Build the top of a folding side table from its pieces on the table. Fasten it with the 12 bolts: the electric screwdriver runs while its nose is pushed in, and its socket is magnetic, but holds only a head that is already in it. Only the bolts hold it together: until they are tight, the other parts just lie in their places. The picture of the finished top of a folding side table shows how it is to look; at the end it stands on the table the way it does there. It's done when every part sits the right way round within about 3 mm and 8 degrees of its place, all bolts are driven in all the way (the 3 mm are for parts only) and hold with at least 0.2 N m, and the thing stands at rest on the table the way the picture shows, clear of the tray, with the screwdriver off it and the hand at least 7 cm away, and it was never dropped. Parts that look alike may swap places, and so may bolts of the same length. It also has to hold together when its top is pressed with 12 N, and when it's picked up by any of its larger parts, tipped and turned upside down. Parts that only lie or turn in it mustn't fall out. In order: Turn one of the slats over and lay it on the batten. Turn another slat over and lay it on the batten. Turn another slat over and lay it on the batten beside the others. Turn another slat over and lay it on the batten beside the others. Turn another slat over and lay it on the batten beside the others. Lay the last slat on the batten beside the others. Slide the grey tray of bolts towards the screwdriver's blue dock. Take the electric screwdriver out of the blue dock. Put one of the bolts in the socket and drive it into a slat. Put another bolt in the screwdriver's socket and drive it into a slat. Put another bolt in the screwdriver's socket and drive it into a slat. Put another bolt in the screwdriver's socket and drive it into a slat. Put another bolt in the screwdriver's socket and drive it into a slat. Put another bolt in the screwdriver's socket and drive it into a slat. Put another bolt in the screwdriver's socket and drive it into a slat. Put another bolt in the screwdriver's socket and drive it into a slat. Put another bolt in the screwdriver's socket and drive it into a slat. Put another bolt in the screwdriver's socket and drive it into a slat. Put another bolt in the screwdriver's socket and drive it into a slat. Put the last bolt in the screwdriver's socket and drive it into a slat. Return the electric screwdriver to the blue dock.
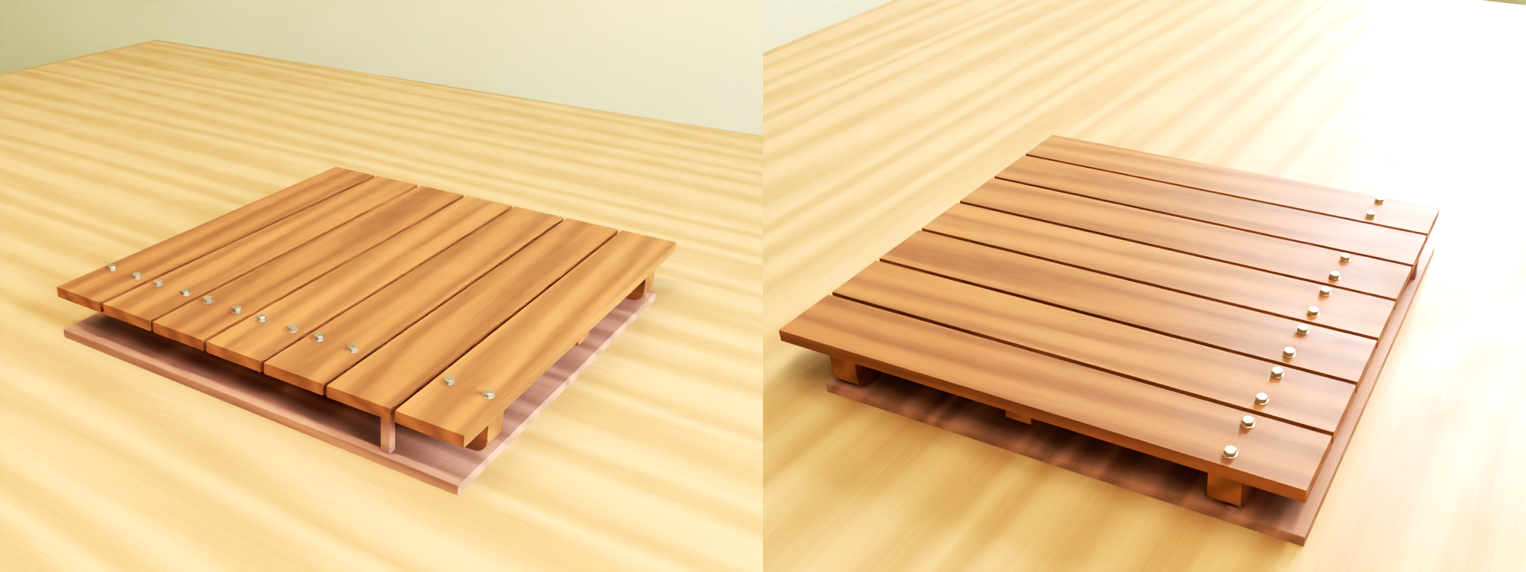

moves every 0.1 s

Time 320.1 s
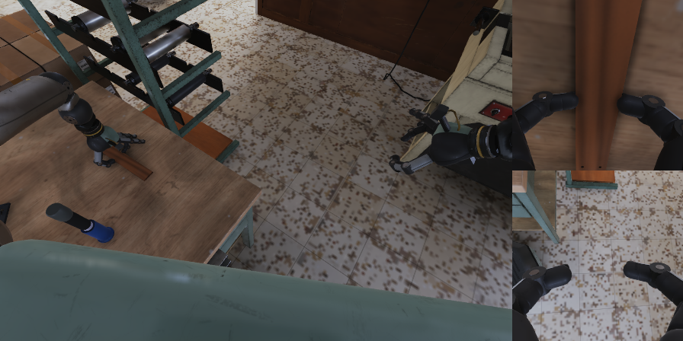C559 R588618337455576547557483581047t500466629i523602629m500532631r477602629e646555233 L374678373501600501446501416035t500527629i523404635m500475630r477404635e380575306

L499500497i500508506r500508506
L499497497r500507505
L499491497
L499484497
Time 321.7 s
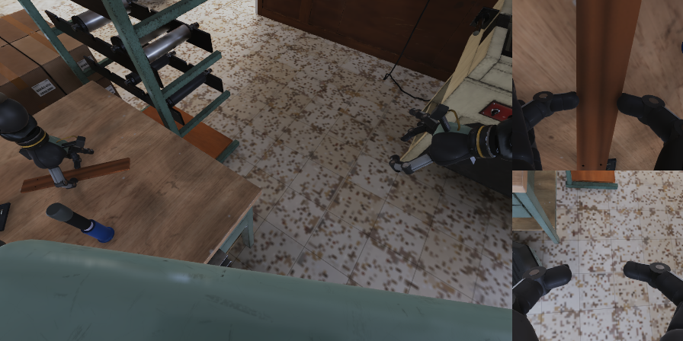C559 R588618337455576547557483581047t500466629i523602629m500532631r477602629e646555233 L365653338506600492528491404034t500527630i523411640m500475630r477416643e360560276

L492493468496478500500
L494494473497481501500
L495495477497484500500
L495496482498488500500
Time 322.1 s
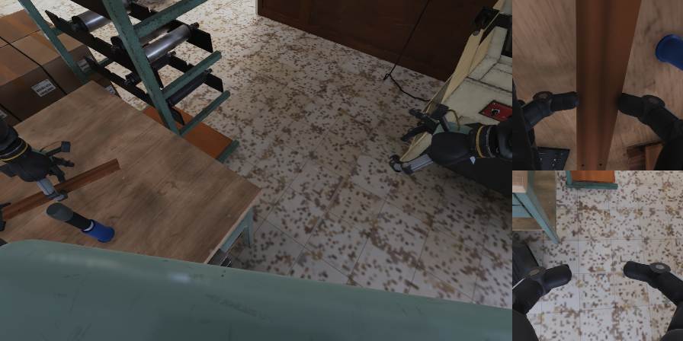C559 R588618337455576547557483581047t500466629i523602629m500532631r477602629e646555233 L363651327508599490553487416034t500527630i523411640m500475630r477416643e357555267

L497496488498492500500
L498497492499495500500
L499498496
L500499497t500483490
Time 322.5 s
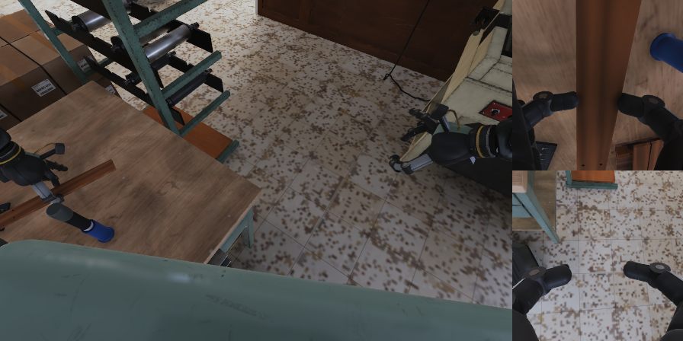C559 R588618337455576547557483581047t500466629i523602629m500532631r477602629e646555233 L362650324508599489558486420034t500527630i523411640m500475630r477416643e357553264

L501499499500500500500
hold
hold
L500499499 B498501501
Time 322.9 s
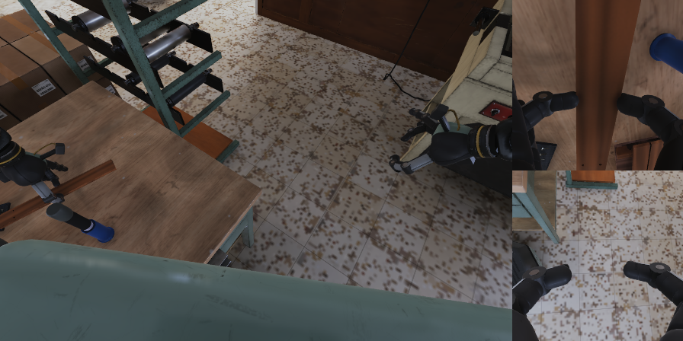C559 R588618337455576547557483581047t500466629i523602629m500532631r477602629e646555233 L362650324508599489558486420034t500527630i523411640m500475630r477416643e357554264

B492506505
B482513510
B471520516
B461526522
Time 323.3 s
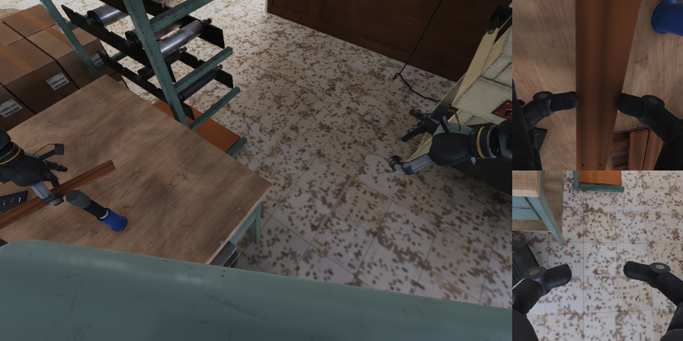C559 R587619336455576547557484581047t500466629i523602629m500532631r477602629e647555231 L361650323508599489558486420034t500527630i523411640m500475630r477416643e357553266

B455530525
B450533528
B448534529
B449534529
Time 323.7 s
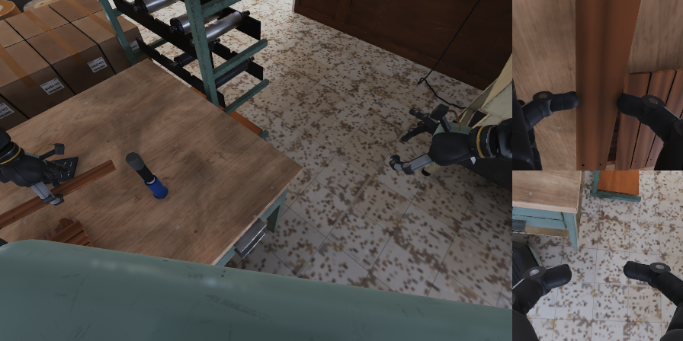C559 R588618337455576547557483581047t500466629i523602629m500532631r477602629e649555233 L362651324508599489558486420034t500527630i523411640m500475630r477416643e360553268

B452533527
B458528524
B465523520
B475517514
